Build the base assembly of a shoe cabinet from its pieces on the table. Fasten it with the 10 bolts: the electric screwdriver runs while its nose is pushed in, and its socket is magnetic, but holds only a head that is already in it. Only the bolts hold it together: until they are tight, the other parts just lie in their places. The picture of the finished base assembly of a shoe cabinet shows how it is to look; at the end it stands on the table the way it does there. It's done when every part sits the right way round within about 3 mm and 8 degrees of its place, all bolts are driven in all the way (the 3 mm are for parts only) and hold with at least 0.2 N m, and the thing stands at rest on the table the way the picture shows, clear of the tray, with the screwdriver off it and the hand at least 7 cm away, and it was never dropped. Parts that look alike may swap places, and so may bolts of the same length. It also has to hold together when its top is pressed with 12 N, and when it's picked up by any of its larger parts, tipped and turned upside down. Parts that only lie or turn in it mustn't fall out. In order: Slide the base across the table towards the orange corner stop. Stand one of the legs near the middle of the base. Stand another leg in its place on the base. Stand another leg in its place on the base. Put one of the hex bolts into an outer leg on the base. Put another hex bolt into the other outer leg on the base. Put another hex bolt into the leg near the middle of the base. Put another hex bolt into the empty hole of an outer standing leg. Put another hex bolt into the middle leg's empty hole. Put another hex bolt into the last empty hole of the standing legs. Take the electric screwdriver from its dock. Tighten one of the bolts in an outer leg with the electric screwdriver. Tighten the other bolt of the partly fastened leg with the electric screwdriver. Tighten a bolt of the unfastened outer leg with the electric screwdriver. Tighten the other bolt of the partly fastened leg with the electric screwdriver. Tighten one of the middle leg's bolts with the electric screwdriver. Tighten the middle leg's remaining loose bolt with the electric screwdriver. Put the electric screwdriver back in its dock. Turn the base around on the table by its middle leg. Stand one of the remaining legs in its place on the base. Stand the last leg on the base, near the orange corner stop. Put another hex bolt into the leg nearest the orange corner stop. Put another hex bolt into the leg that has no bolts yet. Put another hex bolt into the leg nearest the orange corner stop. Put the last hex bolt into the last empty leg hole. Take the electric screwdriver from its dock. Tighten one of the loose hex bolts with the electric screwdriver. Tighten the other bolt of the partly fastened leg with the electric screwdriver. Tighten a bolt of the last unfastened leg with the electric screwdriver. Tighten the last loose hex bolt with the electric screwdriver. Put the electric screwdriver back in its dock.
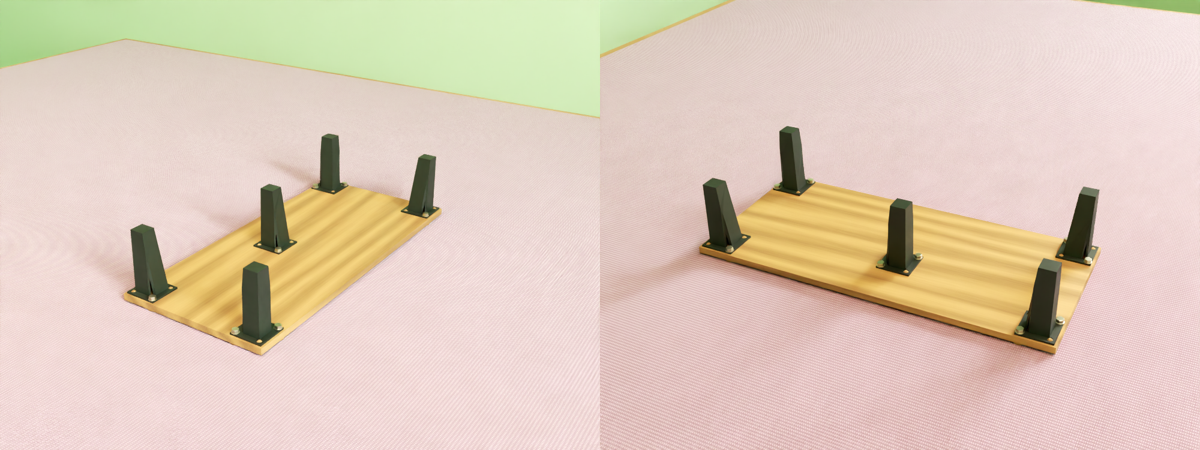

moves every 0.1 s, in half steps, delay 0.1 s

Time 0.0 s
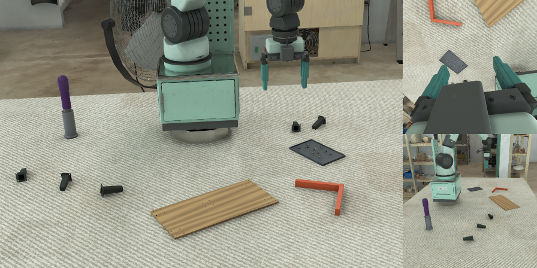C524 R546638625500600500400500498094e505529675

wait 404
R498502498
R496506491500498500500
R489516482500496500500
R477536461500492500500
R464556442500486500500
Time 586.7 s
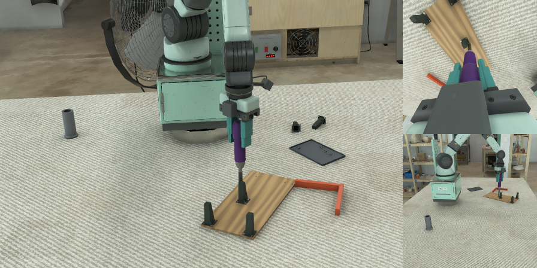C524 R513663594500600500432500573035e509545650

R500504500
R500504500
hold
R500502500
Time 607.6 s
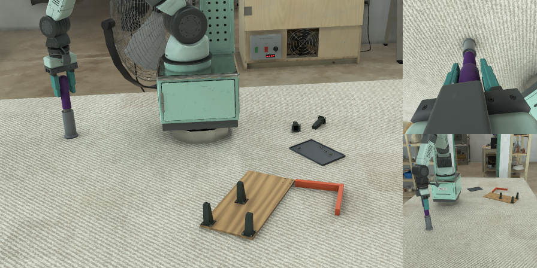C524 R375667710500600500579500561051e419542692

hold
hold
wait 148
R500496500
R500486500
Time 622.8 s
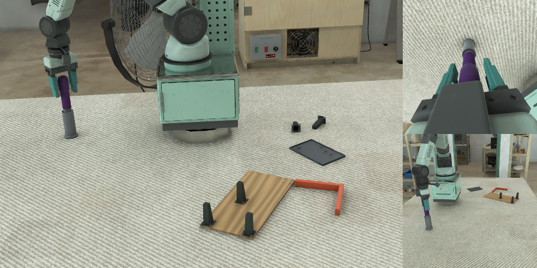C524 R375667710500600501579500561056e419542691

R498470500
R498444500
R500426502
R500420500
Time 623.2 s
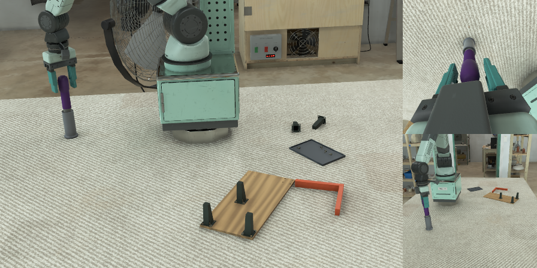C524 R375661710500600501579500561056e423539691

R501434494500496500500
R498462477500488500500
R498492459500478500500
R498508436500468500500
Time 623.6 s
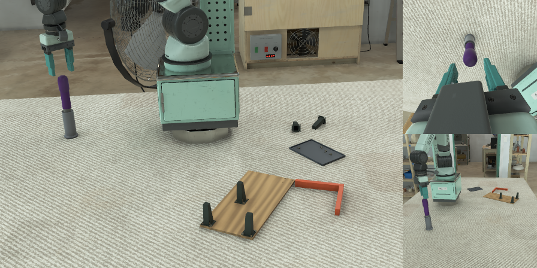C524 R375648708499600501577500564056e432533691

R500510425500462500500
R503512419498460498500
R505512421498460498500
R510514425500458500500
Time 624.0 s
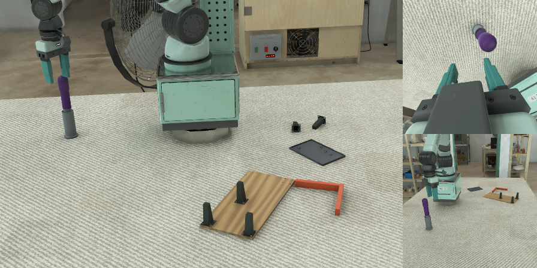C524 R375650694500600500559500581056e433534686

R514514425500460500500
R519516422500460500500
R519516422498460500484
R520514424498458500500
